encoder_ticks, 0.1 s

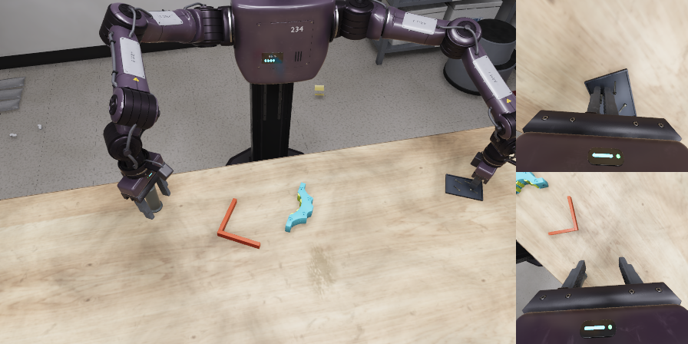R joints 128 41 -134 65 -79 39 49, 589 -365 266, 9 15 -98, 87 -50 0, 62. L joints 91 70 -114 59 -71 13 -54, 444 591 15, -2 -3 -100, 70 -71 1, 6. Torso joints 656. Base. Camera 1183 -183 1108, -62 6 -79, 10 99 0
3510,2510,523,2790,1152,2495,2606,62,3083,2844,749,2720,1239,2201,1429,6,656,0,0,2048

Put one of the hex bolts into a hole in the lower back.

3510,2511,523,2790,1152,2495,2606,62,3088,2847,750,2724,1233,2198,1426,0,656,0,0,2048
